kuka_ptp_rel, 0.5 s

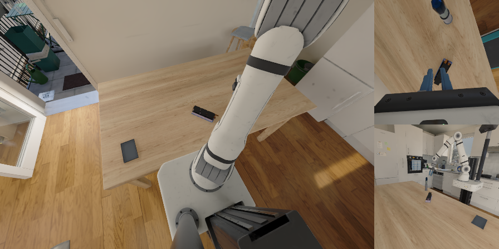R joints 49 18 125 21 25 45, 393 -329 1049, 27 -8 -96, -89 35 -28, 17. Torso joints 599. Base. Camera -13 126 1615, 48 -18 -86, -35 -94 0

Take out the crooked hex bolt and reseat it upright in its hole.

PTP_REL {A1 -10.31, A2 8.60, A3 7.90, A4 7.06, A5 -21.29, A6 -22.39}
